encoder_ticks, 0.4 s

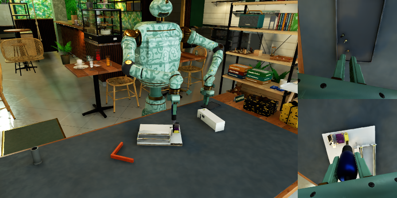R joints 62 30 -75 80 95 -100 17, 502 -183 932, 1 0 -100, 88 -48 0, 35. L joints 60 57 -113 105 67 -55 -11, 297 302 798, 0 -3 -100, 100 -3 0, 12. Torso joints 441. Base. Camera 1427 -906 1505, -79 47 -39, 51 86 0
2755,2394,1197,2953,3134,907,2241,35,2733,2697,757,3239,2810,1417,1919,12,441,0,0,2048

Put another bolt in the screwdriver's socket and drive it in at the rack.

2761,2397,1199,2959,3143,900,2245,24,2733,2696,757,3238,2810,1417,1919,12,442,0,0,2048
